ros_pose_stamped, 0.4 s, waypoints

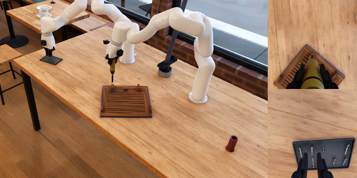R 491 -757 48, 6 2 -100, -26 97 0, 20. L 408 -138 226, -3 -26 -97, -100 9 1, 33. Camera 1456 942 1137, -61 -52 -60, -68 73 6
right_pose: {position: {x: 0.4912, y: -0.7574, z: 0.0478}, orientation: {x: -0.129, y: 0.991, z: 0.004, w: 0.031}}
right_gripper: {position: 0.0200}
left_pose: {position: {x: 0.4081, y: -0.1376, z: 0.2256}, orientation: {x: 0.670, y: -0.731, z: 0.086, w: 0.099}}
left_gripper: {position: 0.0331}

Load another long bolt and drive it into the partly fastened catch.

right_pose: {position: {x: 0.4919, y: -0.7572, z: 0.0481}, orientation: {x: -0.129, y: 0.991, z: 0.004, w: 0.031}}
left_pose: {position: {x: 0.4081, y: -0.1376, z: 0.2236}, orientation: {x: 0.669, y: -0.730, z: 0.093, w: 0.102}}
left_gripper: {position: 0.0000}
